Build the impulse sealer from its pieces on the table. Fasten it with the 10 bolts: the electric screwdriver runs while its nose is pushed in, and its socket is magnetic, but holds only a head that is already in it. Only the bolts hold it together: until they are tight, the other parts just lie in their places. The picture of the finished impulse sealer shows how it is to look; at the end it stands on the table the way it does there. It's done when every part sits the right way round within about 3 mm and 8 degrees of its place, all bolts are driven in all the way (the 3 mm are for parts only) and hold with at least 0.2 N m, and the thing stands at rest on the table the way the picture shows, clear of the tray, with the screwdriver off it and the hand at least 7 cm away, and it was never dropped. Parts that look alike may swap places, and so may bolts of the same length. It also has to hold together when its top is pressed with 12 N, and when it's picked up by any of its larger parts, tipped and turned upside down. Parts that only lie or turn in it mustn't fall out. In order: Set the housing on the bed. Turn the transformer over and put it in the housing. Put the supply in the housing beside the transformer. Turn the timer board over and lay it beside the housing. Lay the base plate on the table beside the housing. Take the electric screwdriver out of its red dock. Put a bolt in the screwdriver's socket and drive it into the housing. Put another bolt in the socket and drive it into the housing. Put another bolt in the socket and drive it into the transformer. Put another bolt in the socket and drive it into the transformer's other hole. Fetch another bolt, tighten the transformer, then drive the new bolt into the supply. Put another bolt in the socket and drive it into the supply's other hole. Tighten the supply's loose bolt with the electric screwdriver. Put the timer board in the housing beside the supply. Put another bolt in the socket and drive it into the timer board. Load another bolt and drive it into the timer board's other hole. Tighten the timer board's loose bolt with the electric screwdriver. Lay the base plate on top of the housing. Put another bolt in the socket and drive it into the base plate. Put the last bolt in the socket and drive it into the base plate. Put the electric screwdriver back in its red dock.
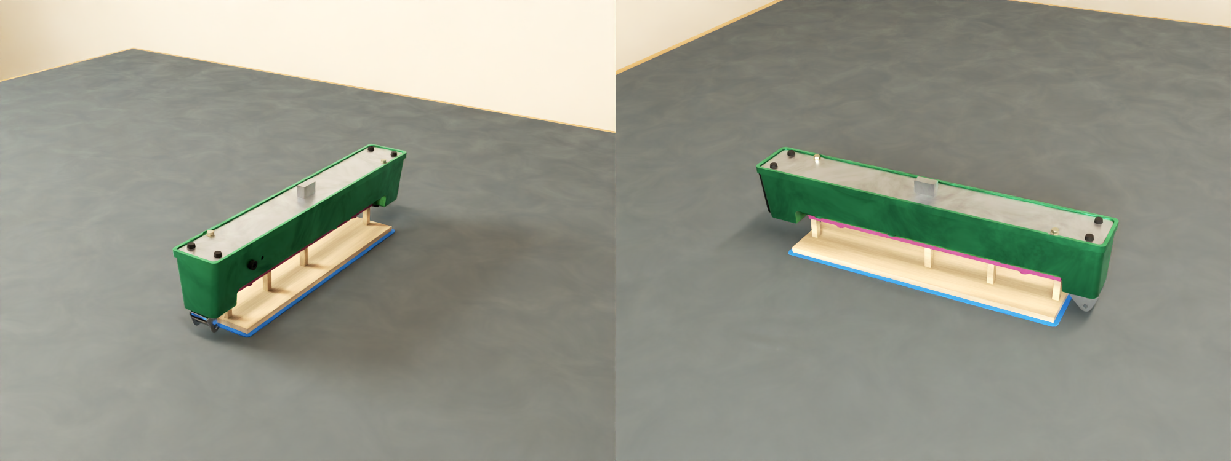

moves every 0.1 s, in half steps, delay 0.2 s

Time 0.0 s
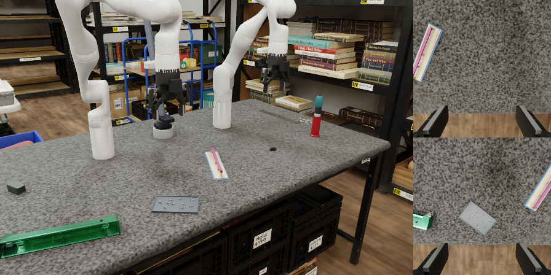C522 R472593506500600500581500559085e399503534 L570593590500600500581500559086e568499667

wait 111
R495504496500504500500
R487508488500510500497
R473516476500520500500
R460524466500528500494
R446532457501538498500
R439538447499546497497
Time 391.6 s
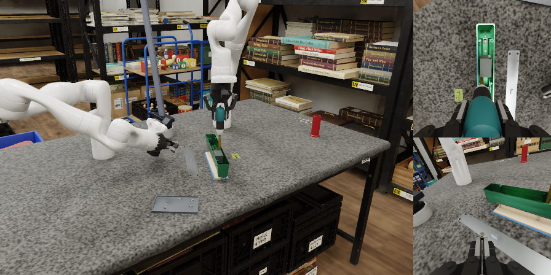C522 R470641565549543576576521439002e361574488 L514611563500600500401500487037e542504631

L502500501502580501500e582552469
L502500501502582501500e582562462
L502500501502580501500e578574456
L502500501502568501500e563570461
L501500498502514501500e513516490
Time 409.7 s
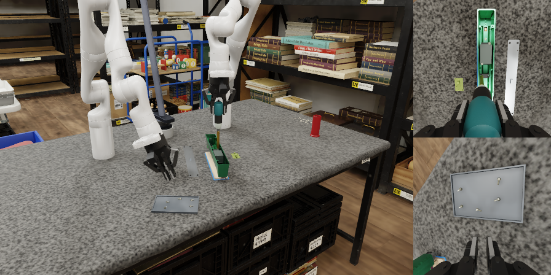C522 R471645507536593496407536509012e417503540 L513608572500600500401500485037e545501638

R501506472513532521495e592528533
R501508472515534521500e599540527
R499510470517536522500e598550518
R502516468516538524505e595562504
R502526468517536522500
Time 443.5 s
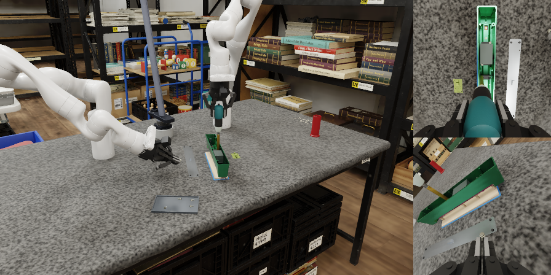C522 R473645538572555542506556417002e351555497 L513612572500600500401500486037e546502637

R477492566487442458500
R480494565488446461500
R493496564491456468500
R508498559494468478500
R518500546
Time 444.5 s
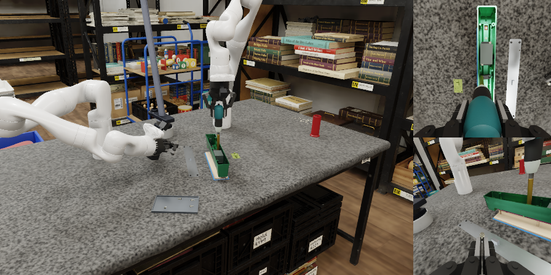C522 R470641565554531578577520439002e355588489 L513612572500600500401500485037e546502637

hold
hold
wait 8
L500492500
L500460500
L499426502
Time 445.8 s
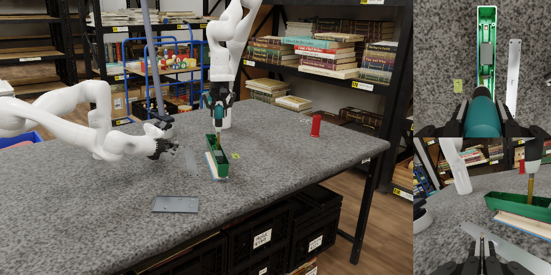C522 R470641565554531578577521439002e355588489 L513612572500600500401500485037e546502637

L496422498
L487446499500498500500
L462466493500486500500
L433478490500476500500
L414490489500470500500e462510465
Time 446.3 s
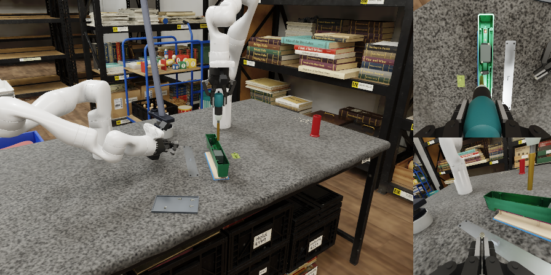C522 R470641565554531578577521439002e355588489 L513599573500600500401500485037e544499642

L409494489500468500500
L409494489500468500500
L410492487500468500500
L410492487500466500500
L414494489498468499500
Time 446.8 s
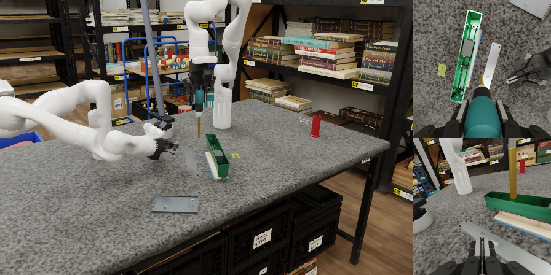C522 R470641565554531578577521439002e355588489 L491595570500600500409500459037e534501635

L436502493498478499500
L465512496500488500500
L488508497
L496502498
R500498500
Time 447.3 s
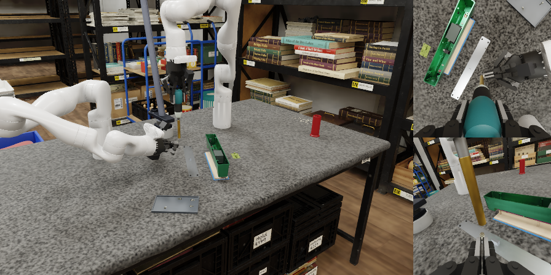C522 R470641565554531578577521439002e355588489 L473596567501600500421501439037e522505628

hold
hold
L500498500
hold
hold
hold
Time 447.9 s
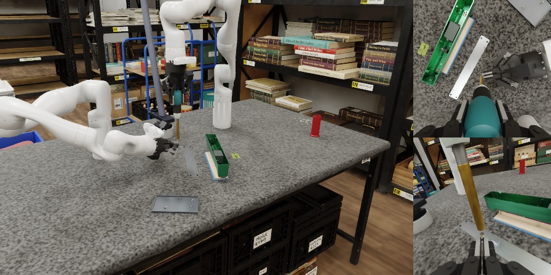C522 R470641565554531578577521439002e355588489 L473596567500600500421500439037e522505627

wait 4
L497502501
L495506502
L495510502
L497508501
L500504500
L500502500
hold
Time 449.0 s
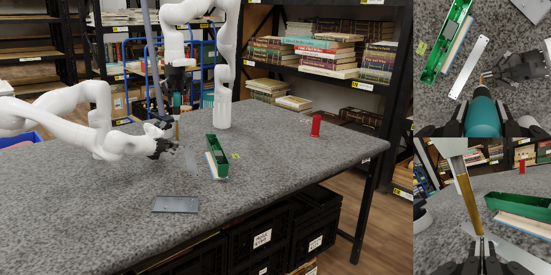C522 R470641565554531578577521439002e355588489 L472598568500600500421500439037e521505627

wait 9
L501500498
L503502497
L503502497
L503502497
L503500497
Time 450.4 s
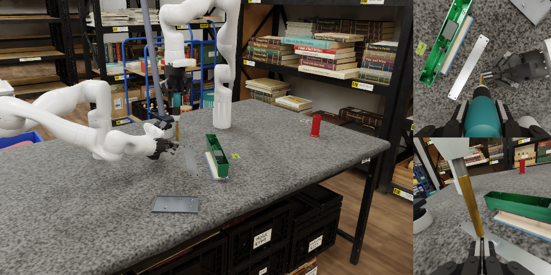C522 R470641565554531578577521439002e355587489 L472598567500600500421500439037e521505627

hold
R500498500493500491500
R501500498486500481500
R501500498484500476500 L499500502
R501500498485500479500 L497500501498502499500e503502497
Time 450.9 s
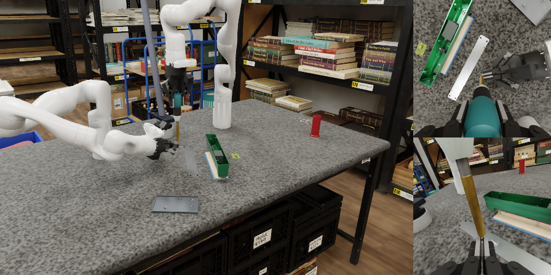C522 R470641565555532578577518439002e355588489 L473599567500600501421500439037e522505627

R500498500490500487500 L497498501498524499500e519510484
L498498499500546500500e530518473
L498498499500556500500
L498498499500558500500
L498500499500560500500e517512485
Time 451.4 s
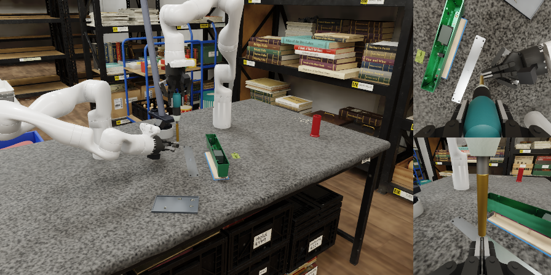C522 R470641565559532574578500438002e350591490 L472599567500600500412500453037e525507624

L500500500499560502500
L500498500499558502500
L498498499500558500500
L498498499500558500500e520520478
L499498502498554499500e531528472
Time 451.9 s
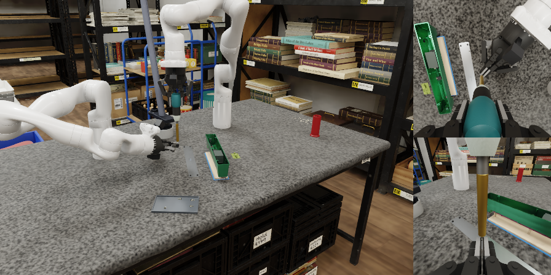C522 R470641565559532574578500438002e350591490 L472599567500600501400500506037e529510620

L500500500498510499500e510504496
L500500500500456500500e471472529
L500500500502426501500e450458549
L500500500500422500500e445460551
L500500500498430499500e450468544
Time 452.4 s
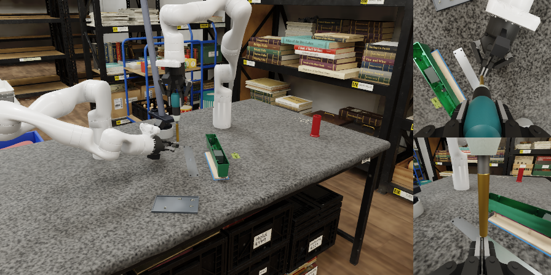C522 R470642565559532574578500438002e350591490 L472599567500600500403500524037e530511619

L500500500498458499500
L500500500498484499500
L500500500
R500498500
hold
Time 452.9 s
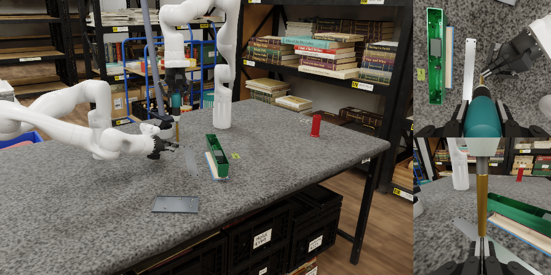C522 R470642565559532574578500438002e350591490 L472599567500600500403500475037e521505627

hold
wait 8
L500500500500490500500e487494510
L500500500500462500500e467486523
L500498500500436500500e448482533
L500498500498426499500e442484537
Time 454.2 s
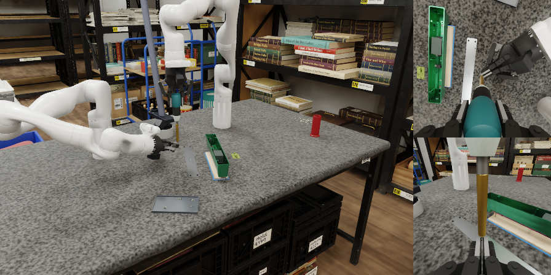C522 R470642565559532574578500438002e350591490 L472599567500600500405500469037e520505628

L500498500498426499500e440488536
L500498500500430500500e442492530
R500500500500500500500 L500498500500472500500
L497498501498530499500e521500491
L497500501500566500500e552506474
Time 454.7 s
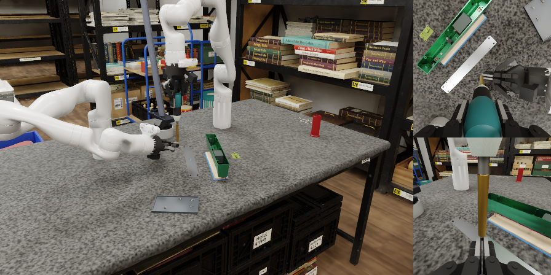C522 R470641565559532574578500438002e350591490 L472599567500600500442500419037e506501636

L500500500501574503500e561510467
L500498500501574503500e560514464
R500498500 L500498500501574503500e561518462
L500500500501572503500e560524458
L500500500501572503500e559530455
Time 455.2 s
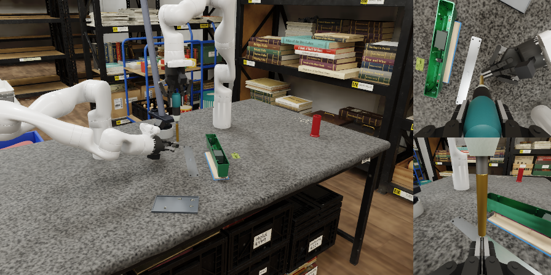C522 R470641565559532574578500438002e350591490 L472599567500600500406500466037e516503631

L500500500502554501500e545526464
L500500500500524500500
L500500500500506500500
hold
hold
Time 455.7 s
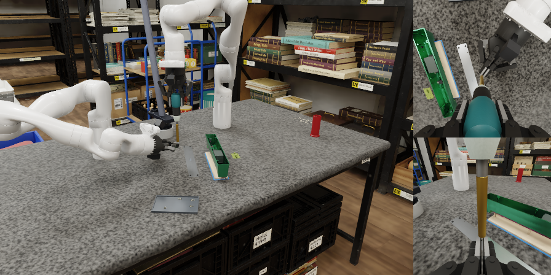C522 R470641565559532574578500438002e350591490 L472599567500600500401500510037e528509622

hold
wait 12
R500500500500500500506
hold
R500502500500500500514
R500502500500500500504
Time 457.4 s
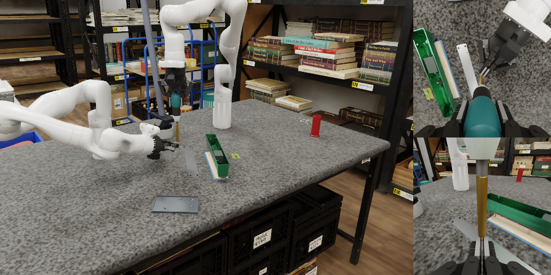C522 R470641565559532574578500438002e350591490 L472599567500600500401500511037e528509622

hold
hold
hold
hold
R500500500500500500507
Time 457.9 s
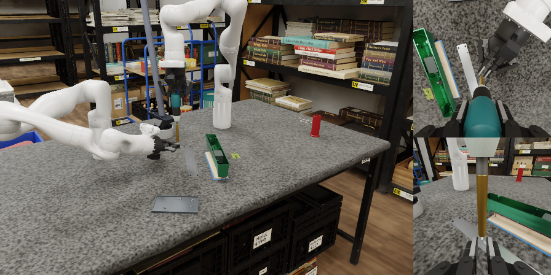C522 R470642565559532574578500438010e350591490 L472599567500600500401500511037e528509622

R497498497
R492494493
R481486477 L500494500
R470476462 L502488501
R459468447 L521486502500494500500
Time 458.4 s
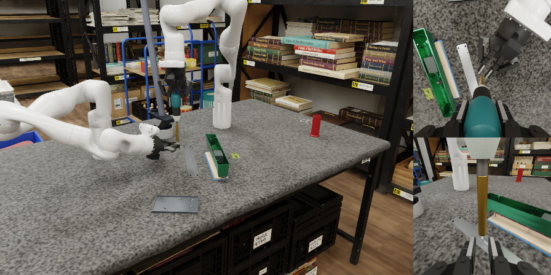C522 R470641564559532574578500438017e349591491 L472599567500600500401500511037e528509622

R451464439 L550490505500490500500
R455470445 L579498508500484500500
R468478461 L593502510500482500500e555480540
R484488481 L599500510500480500500
R495496491 L603500512500480500500
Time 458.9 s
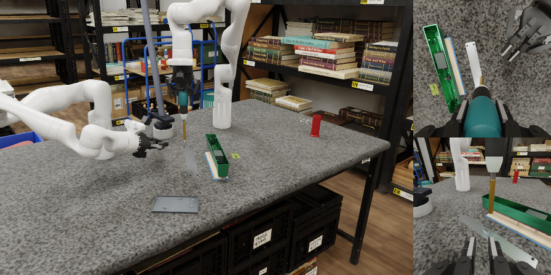C522 R459633551560532574578500437017e337584498 L481597568500600500400500504037e533506627

L592506512502482501500
L572514510502486501500
L543524507501492498500
R500500500 L516536502
L502540501
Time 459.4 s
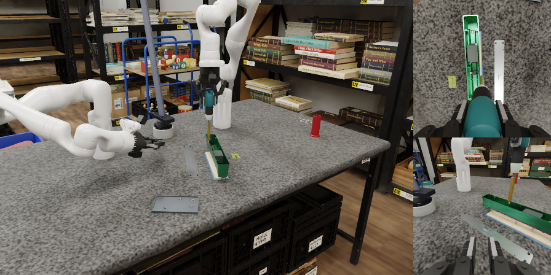C522 R457632548559532574578500438017e335583499 L505599571499600500401499487037e544501637

L500534500
L498516499
hold
L500498500
hold
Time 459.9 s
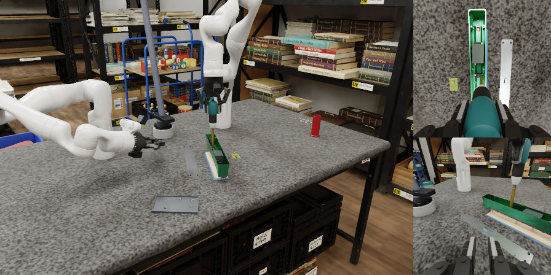C522 R457632548559532574578500438017e335583499 L508608572500600500401500486037e545502636

hold
hold
hold
hold
hold
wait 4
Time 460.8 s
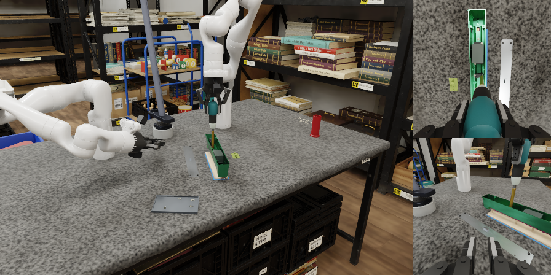C522 R457632548559532574578500438017e335583499 L508608572500600500401500486037e545502636

hold
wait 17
L498502499
L497504501
L497508501
L497508501
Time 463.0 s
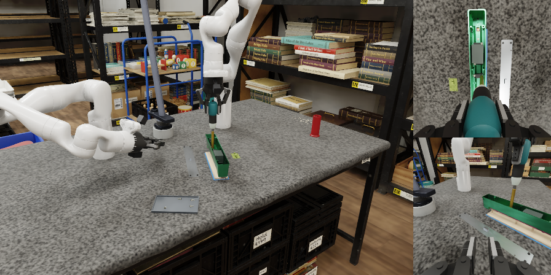C522 R457632548559532574578500438017e335583499 L507608571500600500401500486037e545502636

L499508502
L500504500
L500502500
L500504500
hold
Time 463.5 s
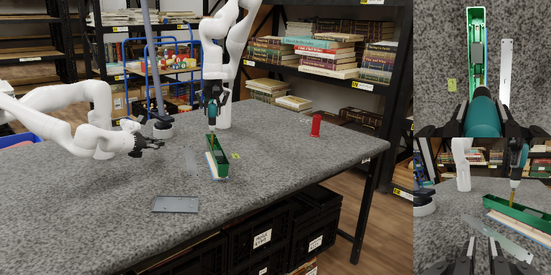C522 R457632548559532574578500438017e335583499 L507610572500600500401500486037e545503635

hold
hold
hold
hold
hold
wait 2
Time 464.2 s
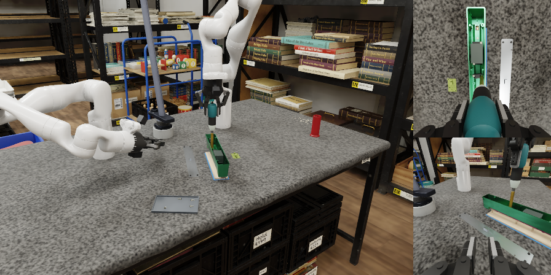C522 R457632548559532574578500438017e335583499 L507610572500600500401500486037e545503635

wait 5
L500502500
L500496500
L500494500
L498492499
hold
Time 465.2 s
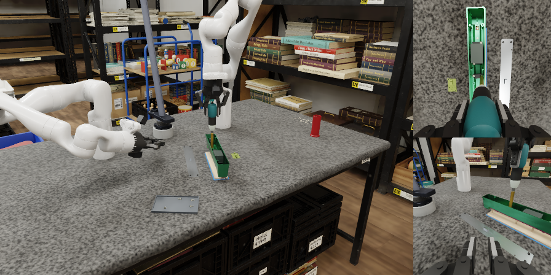C522 R457632548559532574578500438017e335583499 L507610572500600500401500486037e545503635

L498498499
L498502499
L500504500
L500504500
L500502500
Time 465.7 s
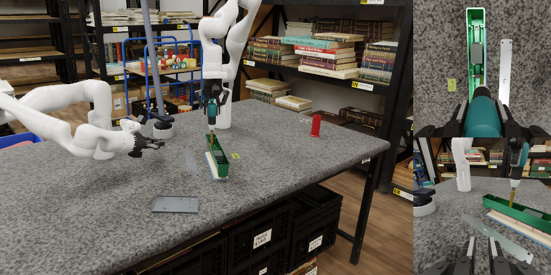C522 R457632548559532574578500438017e335583499 L507609572500600500401500486037e545503635

L498504499
hold
L500504500
hold
hold
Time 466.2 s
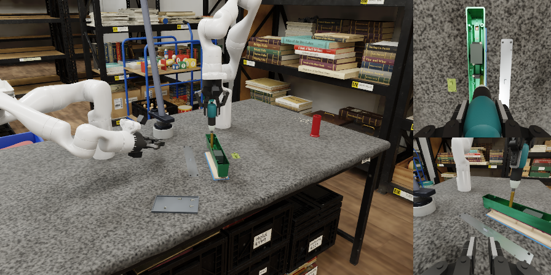C522 R457632548559532574578500438017e335583499 L506610572501600500401501486037e544503634

hold
hold
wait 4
L502502501
L502504501
L504504502
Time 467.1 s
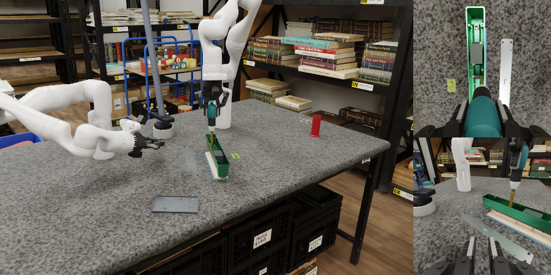C522 R457632548559532574578500438017e335583499 L507611572500600500401500486037e545503634

Le510504497
L503500503
L498500504
L497500503
hold
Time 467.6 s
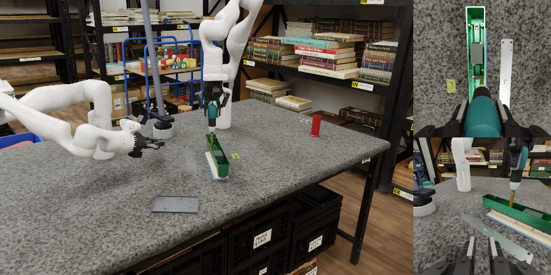C522 R457632548559532574578500438017e335583499 L507611572500600499401500486037e546503634

L496500498
hold
L499500497
L502500496
L503500497
